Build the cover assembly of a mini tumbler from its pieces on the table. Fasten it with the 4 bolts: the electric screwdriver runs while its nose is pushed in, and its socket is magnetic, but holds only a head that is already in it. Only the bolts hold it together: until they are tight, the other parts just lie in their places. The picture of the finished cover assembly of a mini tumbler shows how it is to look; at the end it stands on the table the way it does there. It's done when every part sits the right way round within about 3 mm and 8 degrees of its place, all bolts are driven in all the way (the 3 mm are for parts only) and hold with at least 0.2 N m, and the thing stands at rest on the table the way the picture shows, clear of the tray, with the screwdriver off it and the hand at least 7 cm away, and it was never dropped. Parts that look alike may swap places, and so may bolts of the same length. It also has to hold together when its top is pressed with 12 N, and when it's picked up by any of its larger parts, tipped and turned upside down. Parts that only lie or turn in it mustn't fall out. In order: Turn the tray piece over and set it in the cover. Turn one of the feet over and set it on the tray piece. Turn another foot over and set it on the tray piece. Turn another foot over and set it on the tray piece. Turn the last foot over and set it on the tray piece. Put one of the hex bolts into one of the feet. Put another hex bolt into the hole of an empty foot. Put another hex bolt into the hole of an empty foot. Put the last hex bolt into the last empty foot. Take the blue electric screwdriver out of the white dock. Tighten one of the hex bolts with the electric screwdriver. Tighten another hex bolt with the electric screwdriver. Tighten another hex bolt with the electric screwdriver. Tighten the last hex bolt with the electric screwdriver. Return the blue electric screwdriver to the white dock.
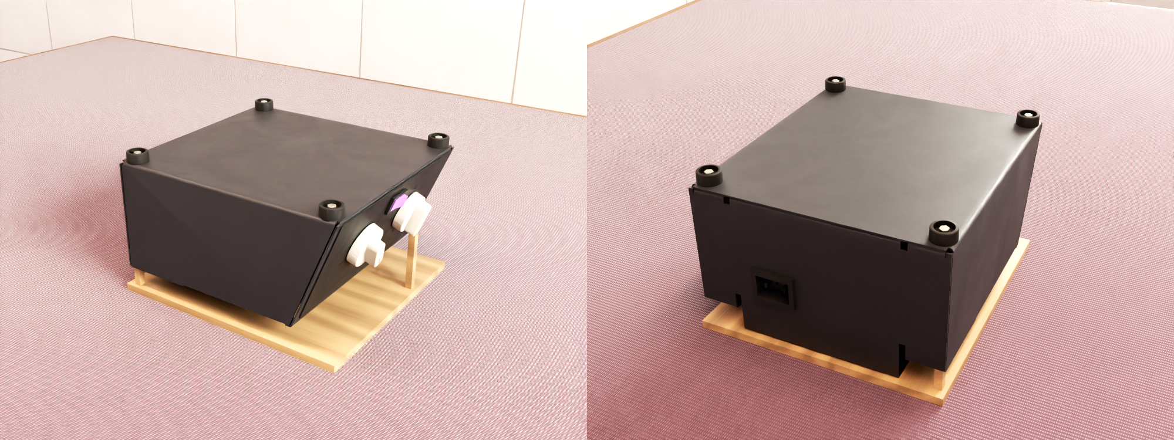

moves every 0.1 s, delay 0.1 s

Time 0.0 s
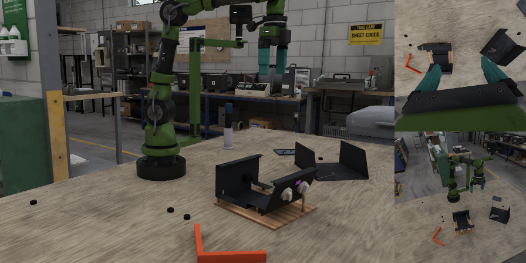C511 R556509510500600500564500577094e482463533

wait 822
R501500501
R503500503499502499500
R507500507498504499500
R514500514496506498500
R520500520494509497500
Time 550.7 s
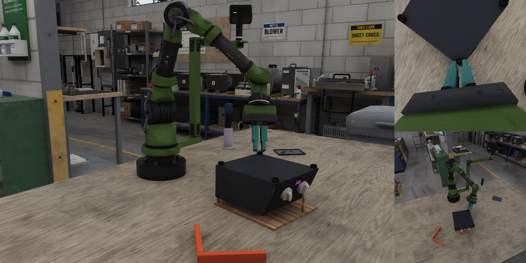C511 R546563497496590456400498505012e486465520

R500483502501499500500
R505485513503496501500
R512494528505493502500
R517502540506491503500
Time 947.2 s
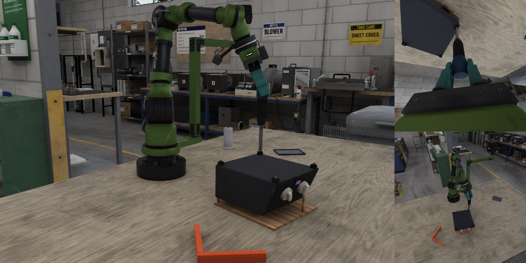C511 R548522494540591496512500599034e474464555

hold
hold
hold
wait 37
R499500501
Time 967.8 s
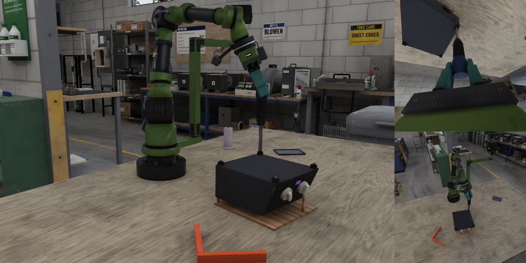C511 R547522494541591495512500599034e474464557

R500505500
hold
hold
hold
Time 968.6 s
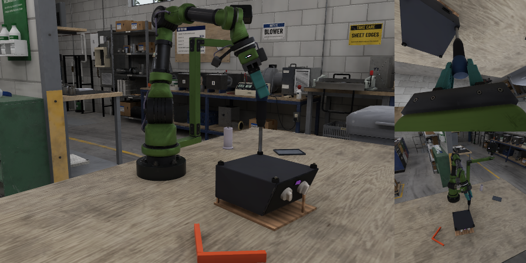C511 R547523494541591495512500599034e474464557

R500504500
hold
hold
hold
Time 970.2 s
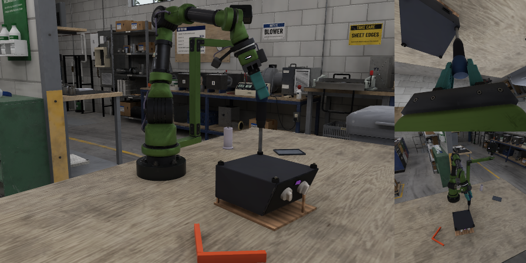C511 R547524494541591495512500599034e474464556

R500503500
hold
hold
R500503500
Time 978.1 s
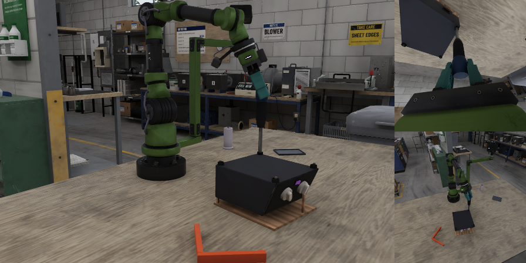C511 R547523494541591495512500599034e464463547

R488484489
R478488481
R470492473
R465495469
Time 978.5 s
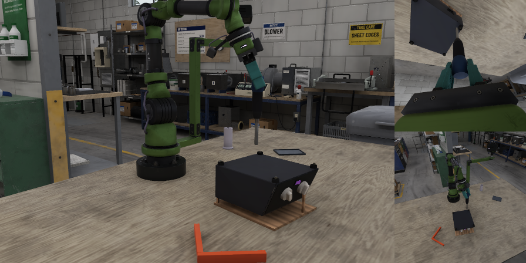C511 R542516490541591495512500599034e463463548

R463497467
R462498466
R464499467
R473502475
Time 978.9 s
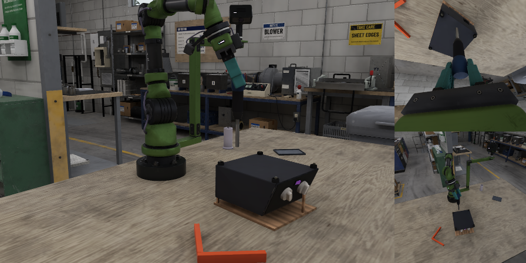C511 R526515476542591495512500599034e463463546

R483504485
R493503493
hold
R500499500
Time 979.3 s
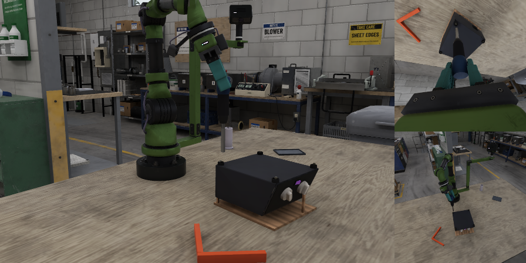C511 R518516468541591495512500599034e465462543

hold
hold
R500499500
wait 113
R499502500
R496508501501500500500
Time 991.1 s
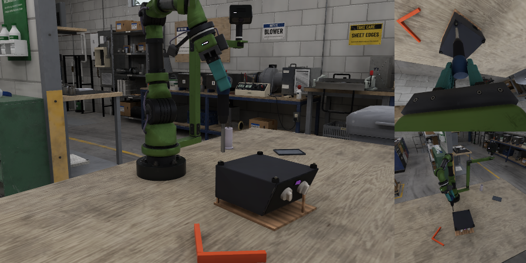C511 R518516468541591495512500599034e465462543

R494512501501500499500
R495510501
hold
hold
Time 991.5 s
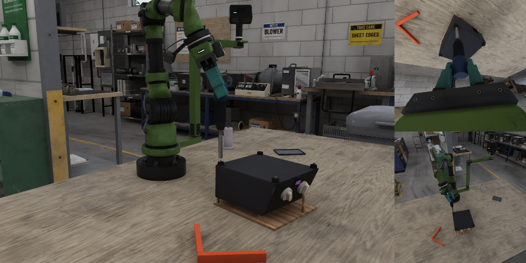C511 R516520468542591496512499599034e464462543

hold
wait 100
R500501500
R500504500
R500505500
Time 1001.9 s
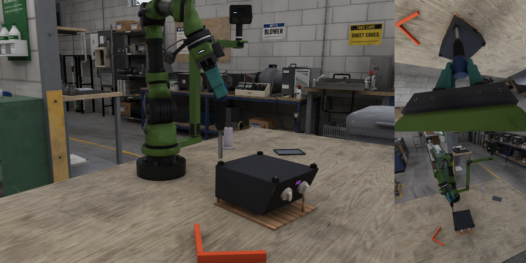C511 R516521468542591496512499599034e464462543

hold
R500501500
hold
hold
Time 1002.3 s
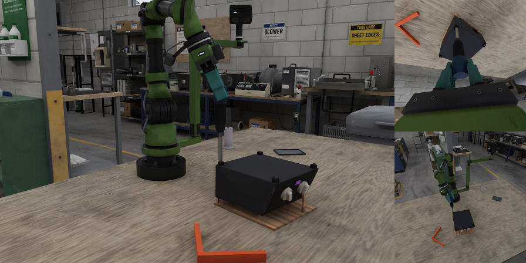C511 R516522468542591496512499599034e464462543

hold
hold
hold
hold
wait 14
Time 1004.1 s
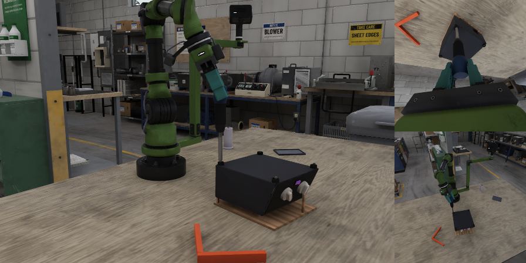C511 R516522468542591496512499599034e464462543

hold
hold
hold
hold
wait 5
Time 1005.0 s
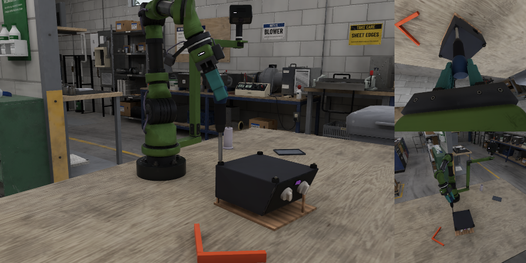C511 R516522468542591496512499599034e464462543

hold
hold
hold
hold
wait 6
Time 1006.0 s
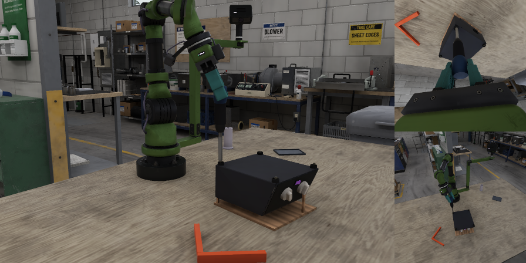C511 R516522468542591496512499599034e464462543

hold
hold
hold
hold
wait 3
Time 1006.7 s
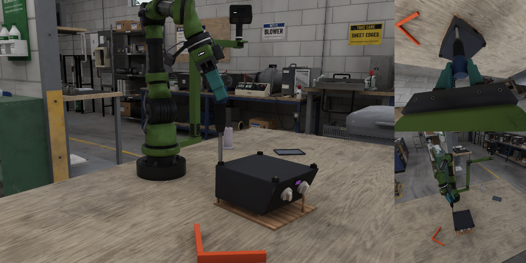C511 R516522468542591496512499599034e464462543

hold
R501501498
R502501497
hold
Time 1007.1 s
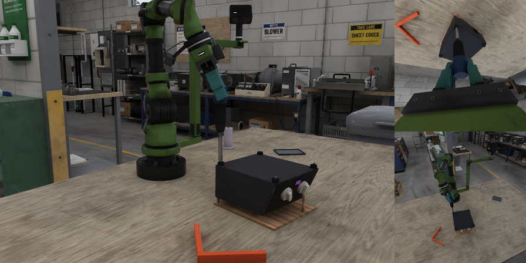C511 R516522468542591496512499599034e465462543

hold
hold
hold
hold
hold
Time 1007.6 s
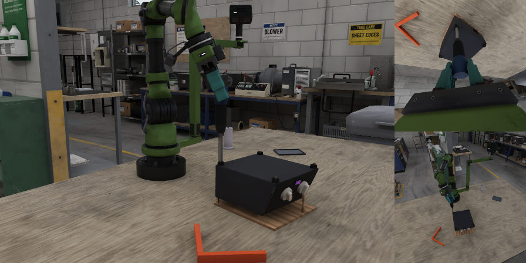C511 R517522468541591497512499599034e465462542

hold
hold
hold
hold
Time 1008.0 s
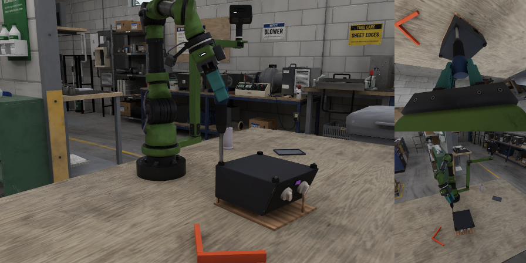C511 R517522468542591496512499599034e465462542

hold
hold
hold
hold
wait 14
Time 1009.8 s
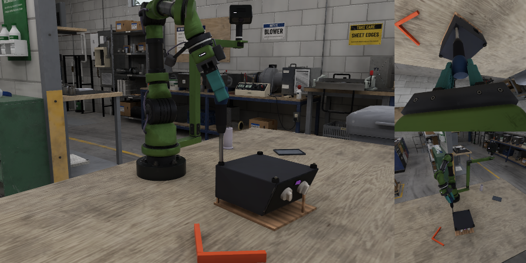C511 R517522468542591496512499599034e465462542

hold
hold
hold
hold
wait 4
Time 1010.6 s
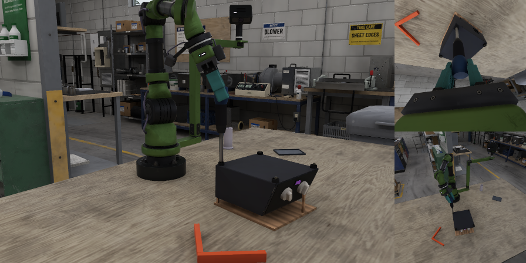C511 R517522468542591496512499599034e465462542

hold
hold
hold
hold
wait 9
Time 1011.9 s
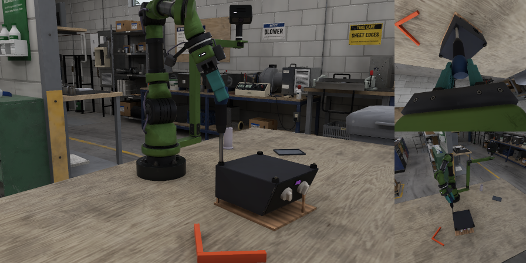C511 R517522468542591496512499599034e465462542

hold
hold
hold
hold
hold
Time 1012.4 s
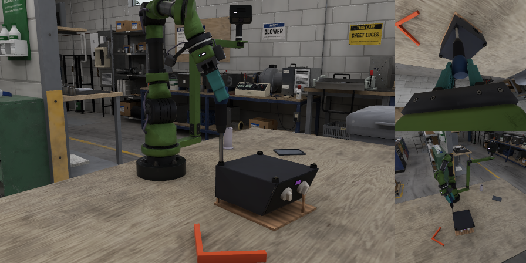C511 R517522468542591496512499599034e465462542

hold
hold
hold
hold
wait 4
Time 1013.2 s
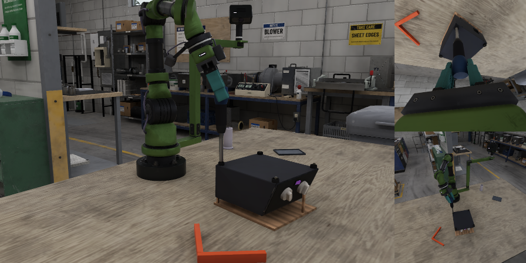C511 R517522468542591496512499599034e465462542

hold
hold
hold
hold
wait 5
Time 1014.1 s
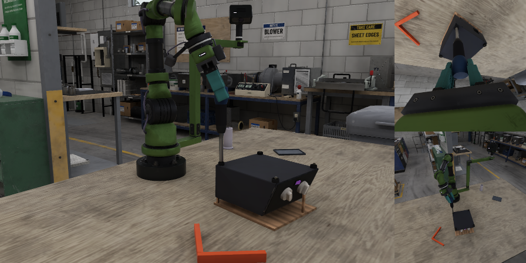C511 R517522468542591496512499599034e465462542

hold
hold
hold
hold
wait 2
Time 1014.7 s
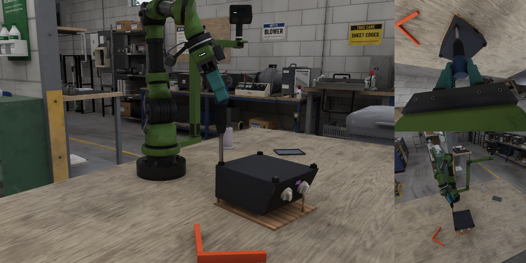C511 R517522468542591496512499599034e465462542

hold
hold
hold
hold
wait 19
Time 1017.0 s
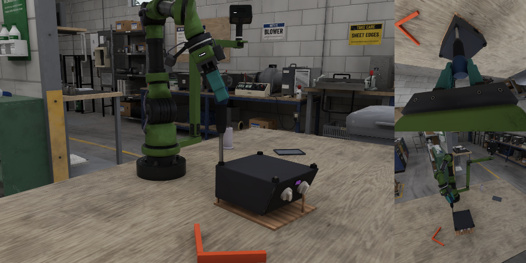C511 R517522468542591496512499599034e465462542

hold
hold
hold
hold
hold
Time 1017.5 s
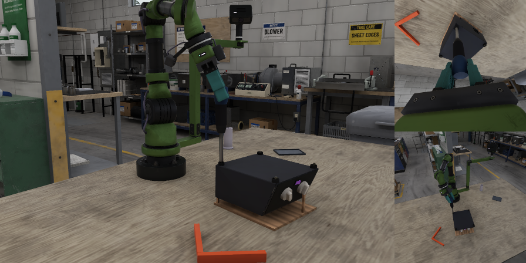C511 R517522468542591496512499599034e465462542

hold
hold
hold
hold
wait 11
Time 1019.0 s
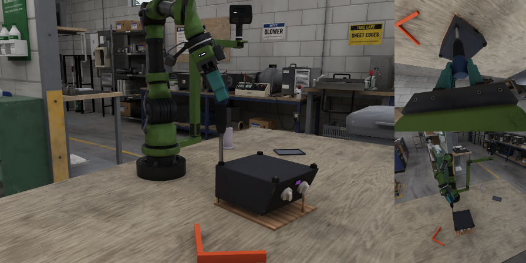C511 R517522468542591496512499599034e465462542

hold
hold
hold
hold
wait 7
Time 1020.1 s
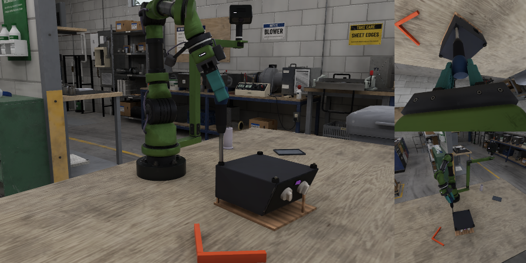C511 R517522468542591496512499599034e465462542

hold
hold
hold
hold
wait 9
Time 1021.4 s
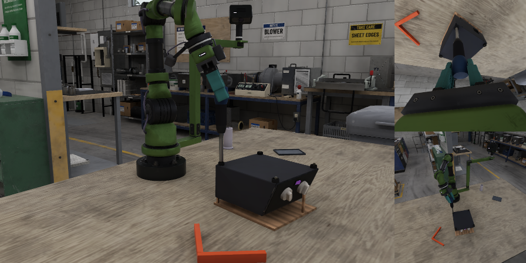C511 R517522468542591496512499599034e465462542

hold
hold
hold
hold
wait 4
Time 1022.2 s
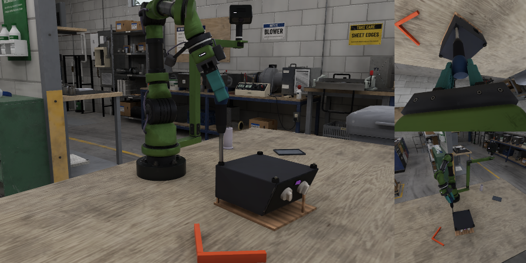C511 R517522468542591496512499599034e465462542

hold
hold
hold
hold
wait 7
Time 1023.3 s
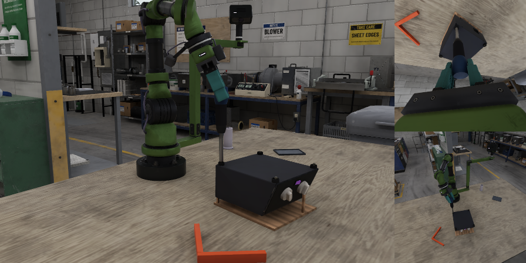C511 R517522468542591496512499599034e465462542

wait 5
R500500500
R500502500
R500504500
R500505500
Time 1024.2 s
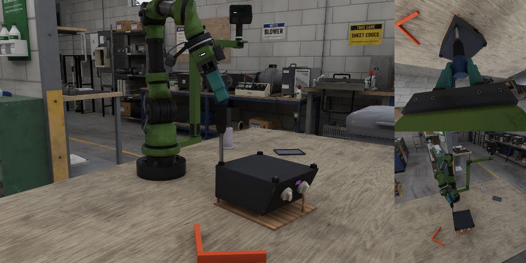C511 R517522468542591496512499599034e465462542

hold
hold
hold
hold
